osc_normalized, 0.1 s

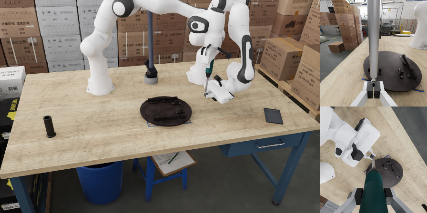R 465 205 335, 1 1 -100, 75 -67 0, 36. L 463 216 137, 14 -98 -14, -99 -14 0, 2. Camera 1710 -426 961, -80 23 -56, 26 97 4

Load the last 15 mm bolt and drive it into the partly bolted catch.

[0.001, -0.002, -0.015, 0.000, 0.000, 0.000, 0.33, 0.000, 0.000, 0.000, 0.000, 0.000, 0.000, 1.00]
